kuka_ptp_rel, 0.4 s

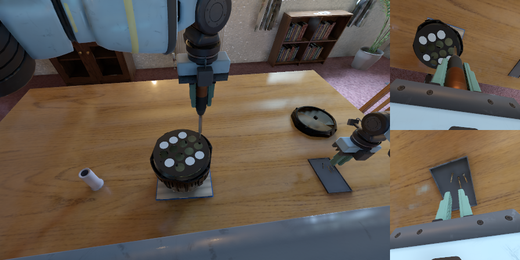R joints 44 73 -39 79 78 -78 6, 401 -588 72, -3 2 -100, -12 -99 -2, 16. L joints 129 -3 -103 69 115 -85 68, 490 -69 346, 1 0 -100, 0 -100 0, 31. Torso joints 473. Base. Camera 145 -10 630, 65 -8 -75, -12 -99 0

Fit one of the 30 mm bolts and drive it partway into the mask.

R: PTP_REL {A1 -0.87, A2 0.23, A3 -0.14, A4 -1.28, A5 -0.59, A6 2.12, A7 -3.16}
L: GRIP(1.0)
